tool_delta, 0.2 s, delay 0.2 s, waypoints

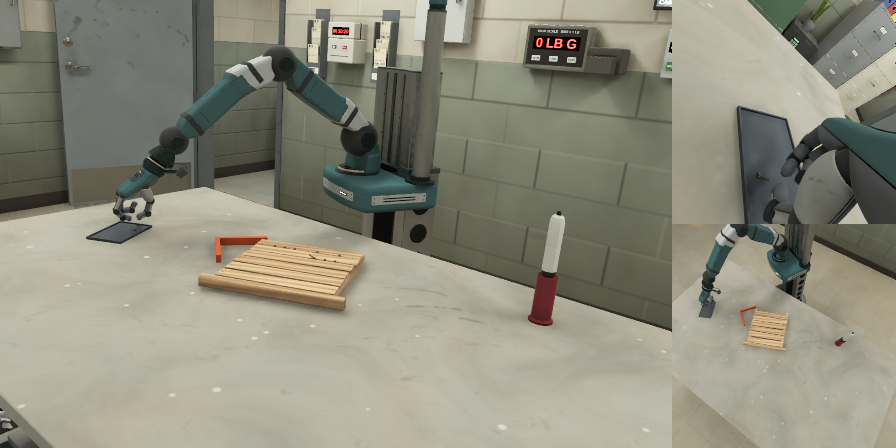R -502 476 1480, -3 100 6, -84 1 -54, 3, tips 18 34 107, 18 60 108, 6 43 74. Base. Camera 501, 2 29 96, 100 -6 0

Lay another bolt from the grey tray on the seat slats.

R490505511499500500500t500500499i500500500m500500500 B500500500
